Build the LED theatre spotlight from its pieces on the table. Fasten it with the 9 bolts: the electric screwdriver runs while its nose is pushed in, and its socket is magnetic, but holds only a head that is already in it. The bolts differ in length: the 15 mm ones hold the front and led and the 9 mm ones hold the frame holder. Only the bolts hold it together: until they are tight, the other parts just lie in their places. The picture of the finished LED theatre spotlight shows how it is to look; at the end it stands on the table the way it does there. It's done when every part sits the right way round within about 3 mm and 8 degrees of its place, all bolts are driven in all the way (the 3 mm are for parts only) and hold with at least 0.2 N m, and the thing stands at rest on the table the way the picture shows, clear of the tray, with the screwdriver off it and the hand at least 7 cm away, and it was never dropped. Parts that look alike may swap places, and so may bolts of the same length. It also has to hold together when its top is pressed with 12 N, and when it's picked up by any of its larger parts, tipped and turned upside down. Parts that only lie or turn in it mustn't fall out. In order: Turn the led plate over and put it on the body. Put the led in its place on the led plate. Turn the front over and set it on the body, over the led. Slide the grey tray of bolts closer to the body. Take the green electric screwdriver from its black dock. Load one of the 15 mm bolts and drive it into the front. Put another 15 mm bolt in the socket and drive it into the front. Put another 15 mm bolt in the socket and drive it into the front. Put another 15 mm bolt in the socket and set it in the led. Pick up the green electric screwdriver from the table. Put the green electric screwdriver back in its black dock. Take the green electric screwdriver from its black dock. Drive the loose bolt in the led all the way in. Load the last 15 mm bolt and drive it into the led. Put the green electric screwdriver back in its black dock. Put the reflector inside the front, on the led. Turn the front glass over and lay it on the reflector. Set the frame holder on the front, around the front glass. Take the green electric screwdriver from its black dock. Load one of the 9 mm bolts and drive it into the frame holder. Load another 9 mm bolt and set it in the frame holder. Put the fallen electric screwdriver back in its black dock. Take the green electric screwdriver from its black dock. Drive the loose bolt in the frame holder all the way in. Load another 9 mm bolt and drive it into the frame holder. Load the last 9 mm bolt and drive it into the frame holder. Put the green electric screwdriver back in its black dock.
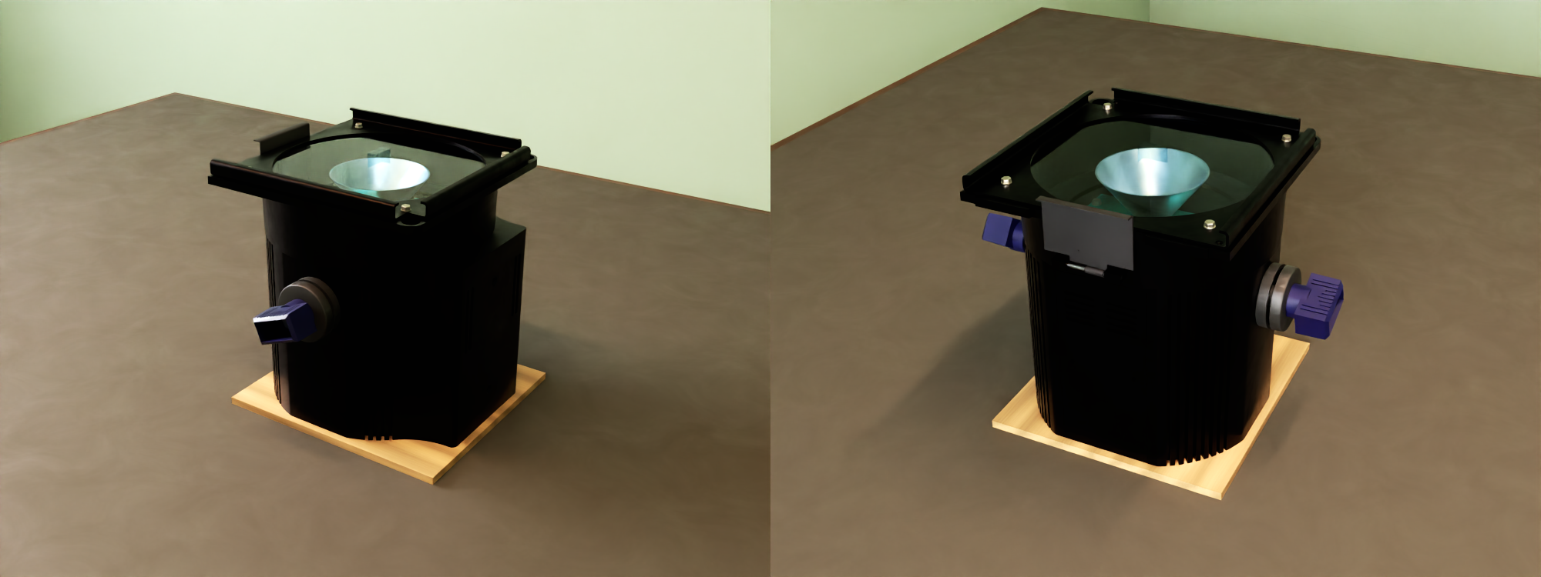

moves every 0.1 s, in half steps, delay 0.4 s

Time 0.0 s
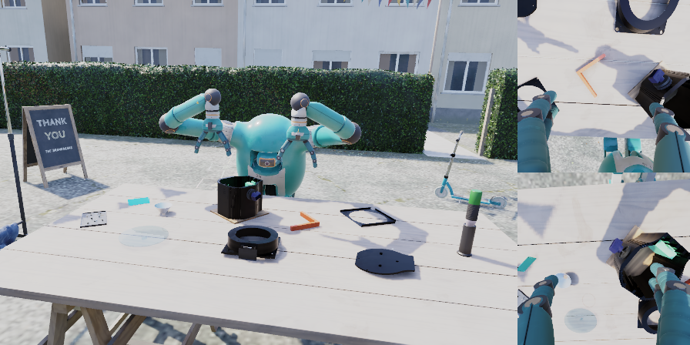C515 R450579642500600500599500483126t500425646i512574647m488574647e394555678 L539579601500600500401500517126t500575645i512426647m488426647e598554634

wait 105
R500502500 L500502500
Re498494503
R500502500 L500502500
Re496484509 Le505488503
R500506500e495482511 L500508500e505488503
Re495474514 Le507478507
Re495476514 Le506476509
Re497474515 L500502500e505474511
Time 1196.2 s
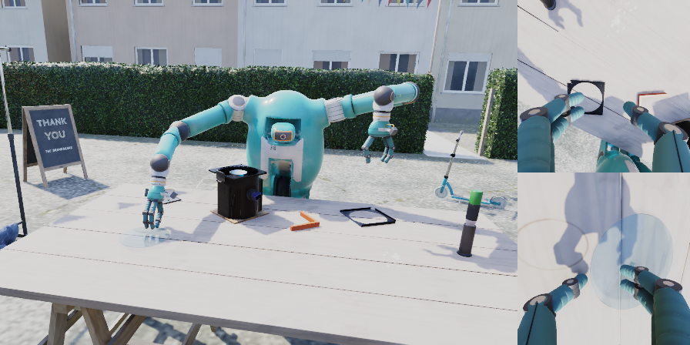C515 R403637569494594466485465407046t500468646i512531647m488531646e410562661 L613570586500600500405500469055t500537646i512464646m488464647e658511645

R502498497454500507500
R503496492465498505500i500499500m500499500
R500492490479500502500
R498484489487500501500t500501500i500499500
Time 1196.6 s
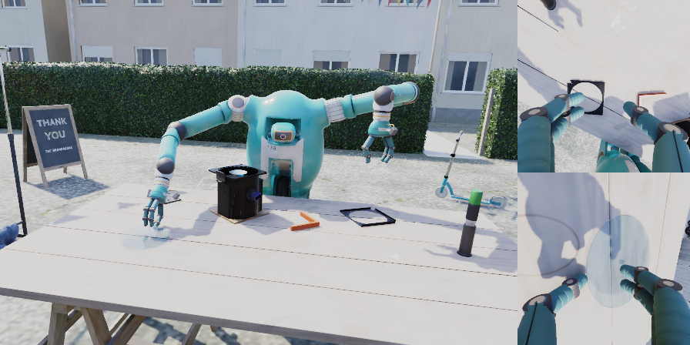C515 R402636568489579440487439422045t500468645i512531647m488531646e405564672 L613570586500600500405500469055t500537646i512464646m488464647e658511645

R499474492489500502500t500506499i500496499m500497500
R500468497488500504500t500512497i500492498m500492499
R498464499486500502500t500519494i500486497m500487497
R498464499484500501500t500516495
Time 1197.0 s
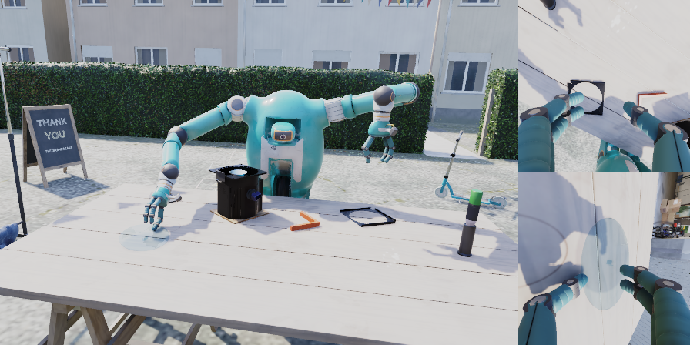C515 R403634566487564425490424436045t500468646i512530647m488531646e404571680 L613570586500600500405500469055t500537646i512464646m488464647e658511645

R498468496483500503500t500514495i500490497m500490497
R500478497488500504500t500504499i500498499m500497499
R498488499494500501500t500504498i500497499m500497499
R501496498t500503499m500498500
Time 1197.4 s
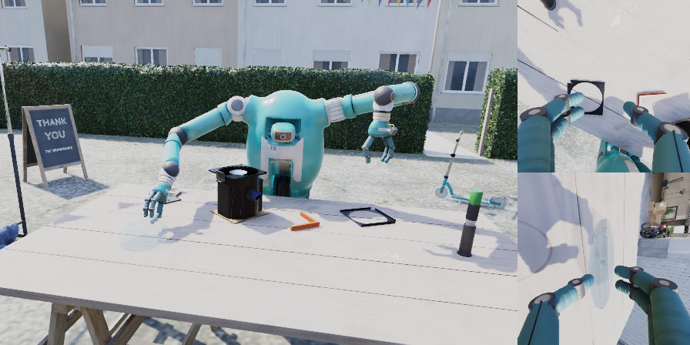C515 R402627565486557419491418444022t500481642i512520644m488521644e403572683 L613570586500600500405500469055t500537646i512464646m488464647e658511645

Rt500511496i500489498m500490498
Rt500511497m500490498
Rt500510497i500491498m500491498
Rt500509497i500492498m500492498
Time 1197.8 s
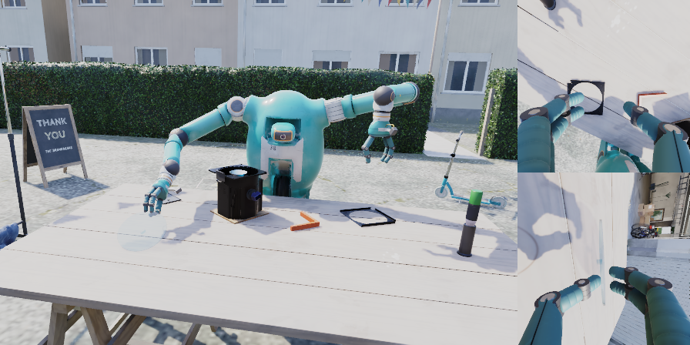C515 R402622565486551415492414450009t500488640i512515643m488516643e403574686 L613570586500600500405500469055t500537646i512464646m488464647e658511645

Rt500510496i500491497m500491497
Rt500511496i500490497m500491497
Rt500511495m500490497
Rt500512495i500489496
Rt500513494i500488495m500489496
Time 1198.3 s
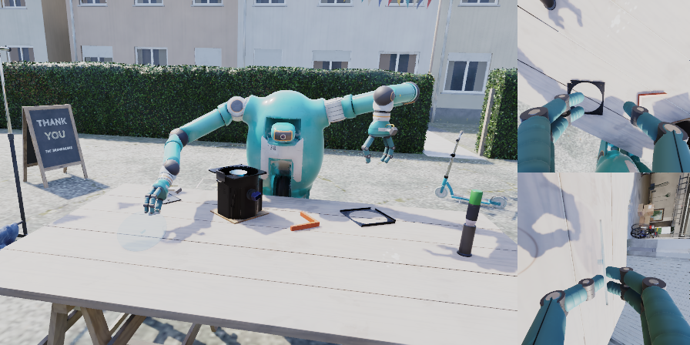C515 R402622565486551415492414450000t500494640i512509643m488510643e404574686 L613570586500600500405500469055t500537646i512464646m488464647e658511645

Rm500489496
Ri500487495m500488495
Rt500514493
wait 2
Rt500515492m500487495
hold
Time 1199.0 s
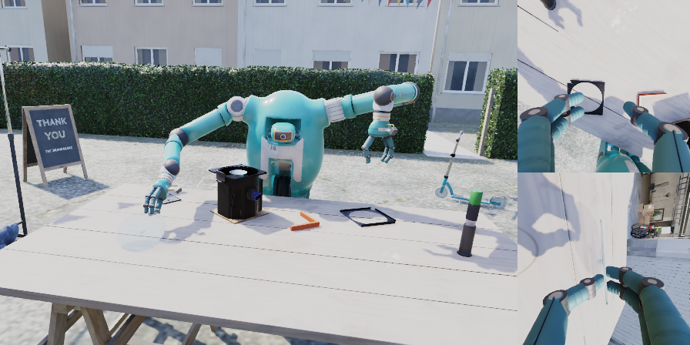C515 R402622565486551415492414450000t500494641i512509644m488509644e404574687 L613570586500600500405500469055t500537646i512464646m488464647e658511645

Ri500486494
hold
hold
hold
hold
Ri500487494
hold
hold
Rm500488495
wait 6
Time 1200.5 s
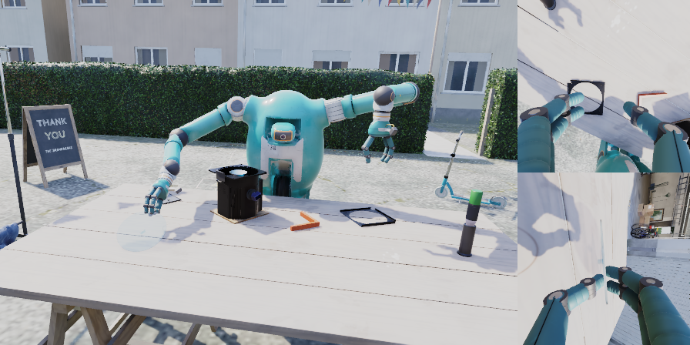C515 R402622565486551415492414450000t500494642i512509645m488509645e404574687 L613570586500600500405500469055t500537646i512464646m488464647e658511645

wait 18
Rt500516491 Lt500501500i500499501
Lt500507501i500493502m500493501
Lt500517503i500481503m500481503
Lt500532501i500474502m500474502
Lt500529499i500475499m500474499
Lt500521497i500479497m500479497
hold
Lt500505498
Lt500502499
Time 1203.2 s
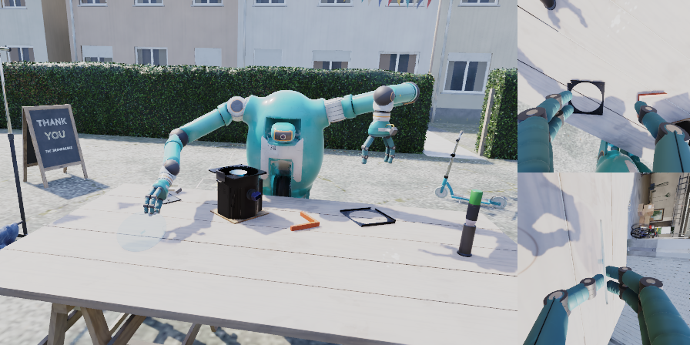C515 R402622565486551415492414450000t500494642i512509645m488509645e404574686 L613570586500600500405500469101t500561649i512442650m488443650e658511645

hold
hold
hold
hold
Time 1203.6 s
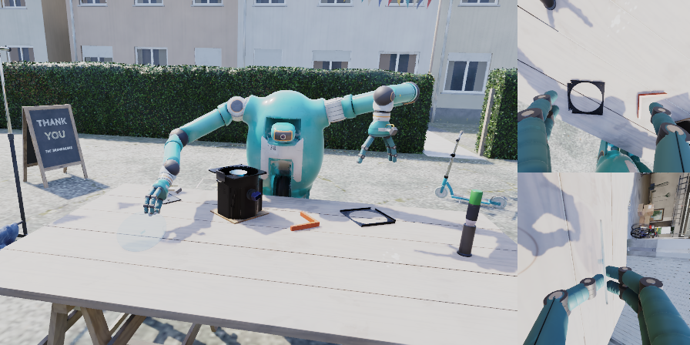C515 R402622565486551415492414450000t500494642i512509645m488509645e404574686 L613570586500600500405500469126t500575646i512427647m488427647e658511645

Lt500499500
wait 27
Rm500489495
hold
R501498498
R507490500508500499500e488468489
R515478503519500497500t500516490
R521464508531500495500
R528460512538500495500
R529454511541500494500
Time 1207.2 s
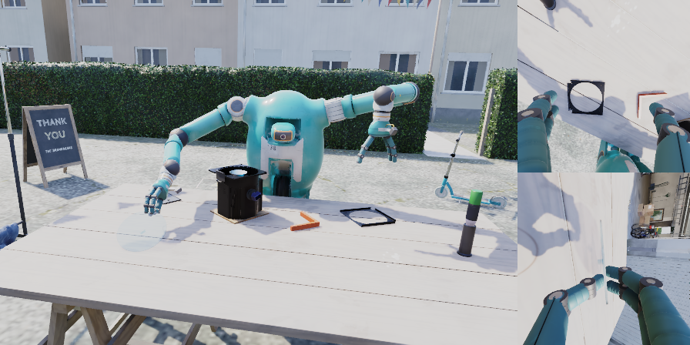C515 R403622565486551415492414449000t500494642i512509645m488509645e404574686 L613570586500600501405500469126t500575645i512426647m488427647e658511645

R529456511542500493500
R534458511542500493500
R537464514543500491500 L498498499500502500500t500495500i500504500m500504500
R541468514543500491500 L491496499499516504500t500487500i500512500m500511500
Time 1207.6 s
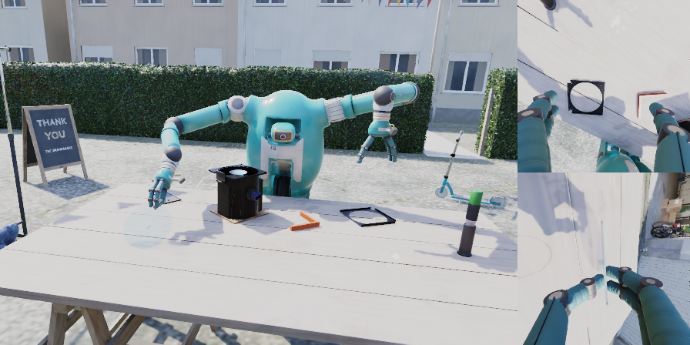C515 R407615567487570429489428431000t500494642i512509645m488509645e400560680 L613570586500600500405500469126t500575645i512426647m488427647e658510645

R542472513545500492500 L480498498500532510500t500488500m500511500
R544474514545500492500 L465500495499558516500t500490500i500510499m500510499
R544474514545500492500 L450500492497582522500t500493500i500510499m500510499
R542468513540504491500 L444496490494592525500t500495500i500511500m500511500
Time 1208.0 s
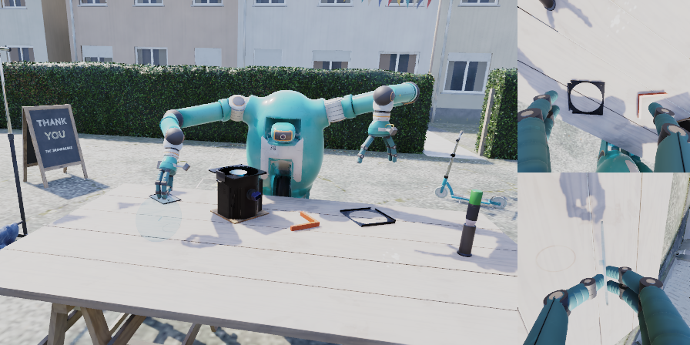C515 R415607570492588454485453413000t500494642i512509645m488509645e401550671 L613570586500600500404500471125t500572646i512429647m488429647e658511645

R541456511533512491500t500516490m500488495 L439496489489596526500t500495500i500512500m500512500
R536432508518524491500t500516491 L441498490482596529500t500494500i500513497m500512498
R531410505507534490500i500486494 L442500492479594530500t500493500i500512493m500512494e491510484
R529400501502538490500 L444498493474594531500t500492500i500513487m500513488
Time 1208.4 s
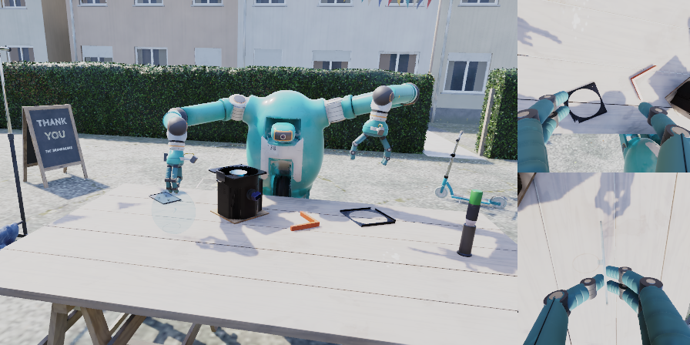C515 R425601574498599485484485403000t500495641i512509645m488509645e408546657 L604570585487599502403487519097t500558646i512444646m488444647e657512643

R530400499502538490500m500487494 L443496494470592533500t500492498i500512487m500512486
R530404499504538491500 L444500493466590532500t500491495i500511491m500510490
R530400499504540491500t500515491e513450485 L442498489461588531500t500491491i500510496m500510495
R532398500504538491500e512436489 L441496490457586534500t500490488i500506499m500509499e490522479
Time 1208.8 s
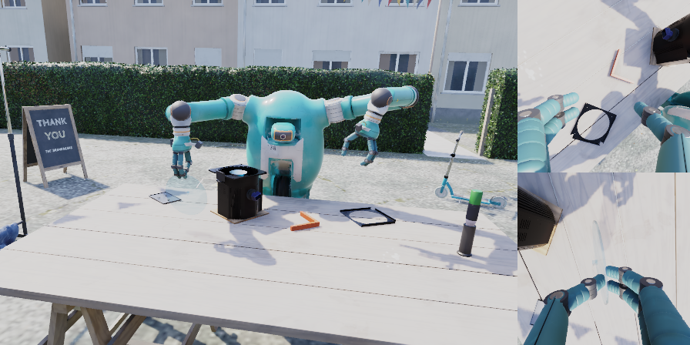C515 R432585575504600497464498407000t500495641i512509645m488510645e414540650 L590569583469595505444477580074t500551646i512460642m488460643e655514639

R529400503504538491500i500485493e517430493 L441496493454584534500t500489489i500505500m500506500
R531396505504538491500e520422499 L442496492449580535500t500491493i500505500m500505500
R538402505505538489500e523428499 L442498492443578536500t500493497i500505500m500504500
R560436505507538490500 L441504493440576537500t500494499
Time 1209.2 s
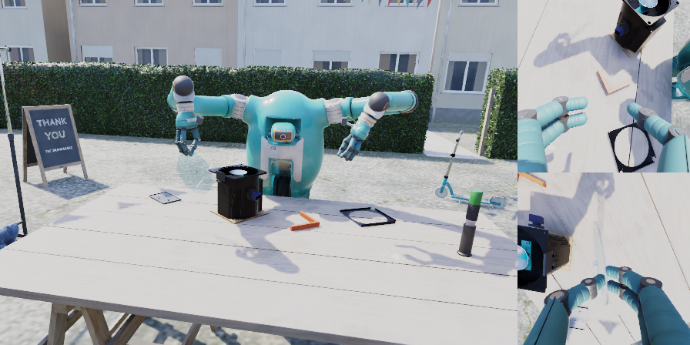C515 R439564575510599497438504421000t500495641i512509645m488510645e417531647 L577568581451587508511497599049t500539639i512474631m488473631e653519635

R584462505507538490500 L441496490438572537500t500494500
R597482504507538490500 L442496492435568538500t500497500
R599494505508538489500 L442498492432564538500t500496499i500502499m500503499
R603500506508538489500e524498483 L442498492428560537500t500493496i500506497m500506497
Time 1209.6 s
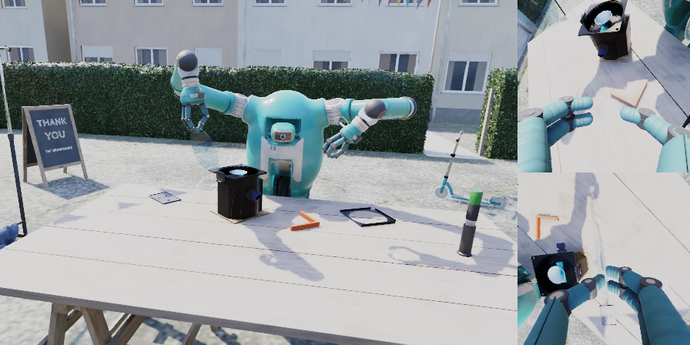C515 R447543576516599497419511443000t500495641i512509645m488510645e421515646 L564568579435575511560541569031t500528630i512479631m488480631e651525630

R603504506510538490500 L442498492425558538500t500490496i500508497m500508497
R603506503510538490500 L441498493422554538500t500493497i500505498m500505498e470560484
R601512502510538490500 L440502492421548540500t500502503i500496502m500495502
R600512504511538488500 L440500492419544539500
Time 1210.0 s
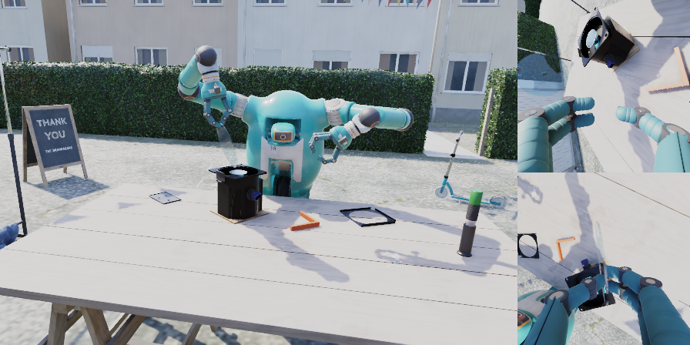C515 R468540577522597497407520468000t500495641i512509645m488510645e426513642 L551567577422561513562578506024t500523629i512481630m488482630e647537625

R594518502511536488500 L439502494424538535500e458564487
R572530501508528491500 L437506500445524527500
R548542502506518495500t500515492 L436514504467512516500
R522544500502510497500 L445516508485506507500
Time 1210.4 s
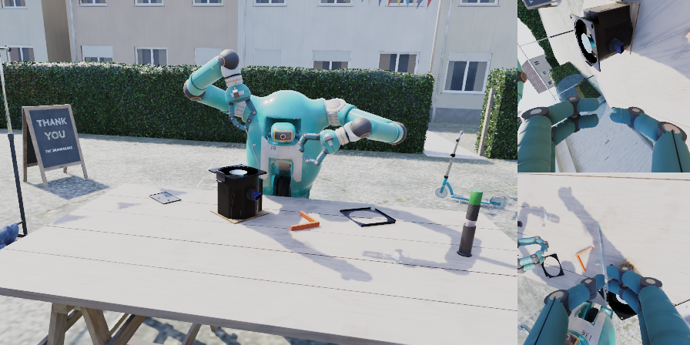C515 R491542578528596496404528497000t500495641i512509645m488510645e433513637 L537566575412544515527575440015t500517628i512485629m488485629e640550621

R504536501 L458514507
R499520502t500515491 L478508504
L493502503
hold
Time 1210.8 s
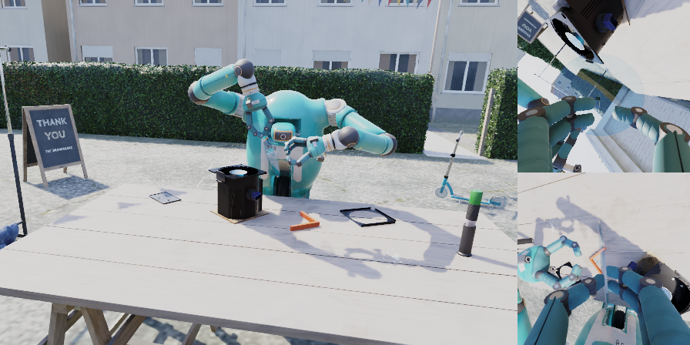C515 R505549578532595497407532517000t500495642i512509645m488510645e438516633 L524568576407534516504551414021t500520630i512482630m488481631e631562618

hold
L500502500
Le504494501
hold
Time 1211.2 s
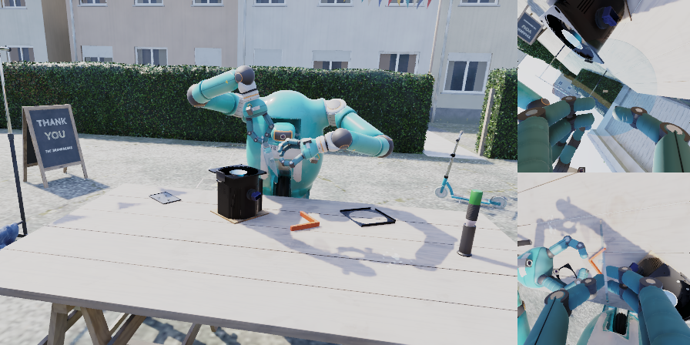C515 R505553579532595496407533517000t500495642i512509645m488510645e437519633 L520569576407534516504551414022t500520630i512481630m488481631e627564617

hold
hold
hold
hold
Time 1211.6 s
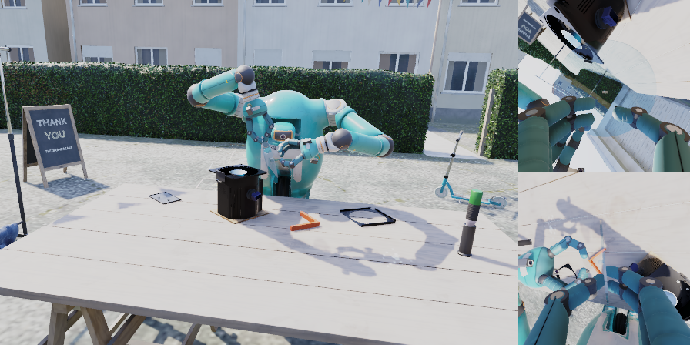C515 R505553579532595496407533517000t500495642i512509645m488510645e437519633 L520569576407534516504551414022t500520630i512481630m488481631e628563617

hold
hold
hold
hold
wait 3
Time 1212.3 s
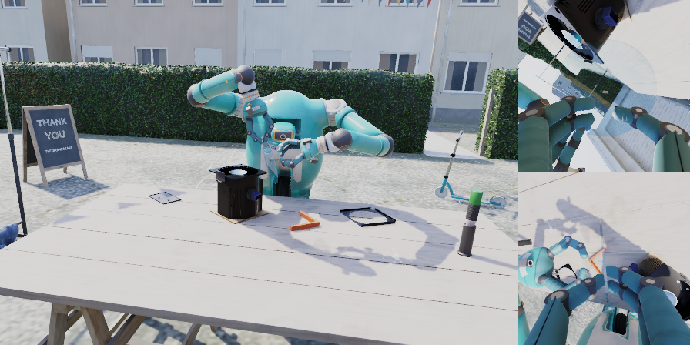C515 R505553579532595496407533517000t500495642i512509645m488510645e437519633 L520569576407534516504551414022t500520630i512481630m488481631e628563617

hold
hold
hold
hold
Rm500487495
hold
hold
Rm500487494
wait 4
